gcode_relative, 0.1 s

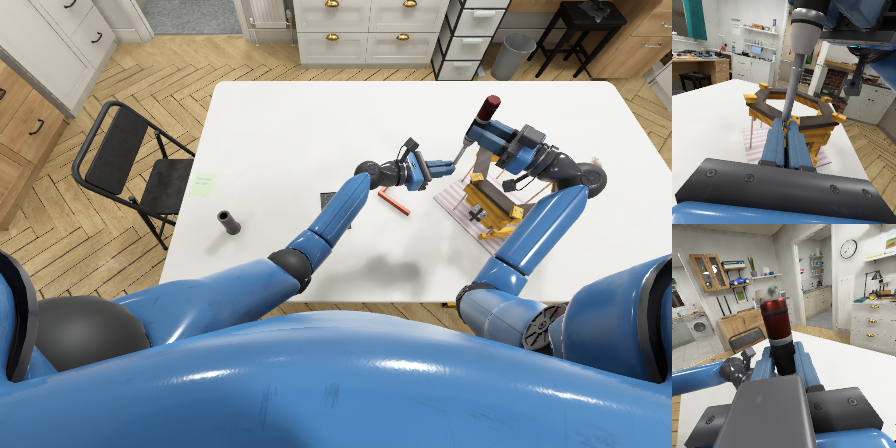R 548 -318 376, 64 77 1, 77 -64 0, 29. L 548 -302 233, 18 -98 -10, -98 -19 0, 8. Base. Head 0 64. Camera 93 -1 826, 44 0 -90, 0 -100 0

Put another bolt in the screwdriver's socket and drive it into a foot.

T1 G91 G1 X-0.1 Y-9.3 Z0.3 A0.0 B-0.2 C-1.3 S0.0
T2 G91 G1 X-0.6 Y5.9 Z-0.4 A0.4 B-0.7 C-0.3 S9.2
